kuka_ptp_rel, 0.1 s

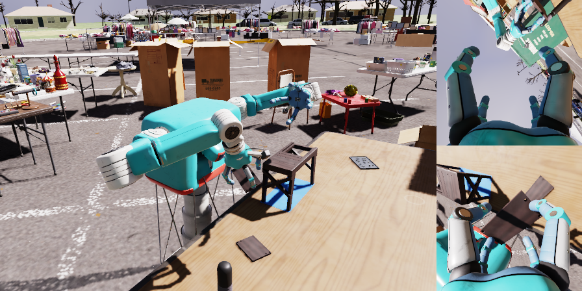R joints 84 80 -52 115 -56 80 2, 398 -216 281, 0 47 -88, -57 -73 -39, 80, tips 0 -46 123, 50 0 123, 0 47 123, -50 0 123. L joints 89 70 -60 112 -4 29 113, 421 46 449, 0 -100 -1, -1 1 -100, 120, tips 0 67 123, 67 0 123, 0 -67 124, -67 0 123. Torso joints 351. Base. Camera 825 -938 722, -55 75 -38, 81 58 -2

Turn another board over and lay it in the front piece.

R: PTP_REL {A1 0.06, A2 -0.73, A3 0.77, A4 -0.43, A5 0.58, A6 -0.82, A7 -0.81}
R: GRIP(80.3)
R: SET_ring({ring_x 1.0, ring_y 0.0, ring_z -0.5})
L: PTP_REL {A1 0.20, A2 -0.23, A3 -0.12, A4 -0.11, A5 -0.07, A6 -0.15, A7 0.10}
L: GRIP(120.5)
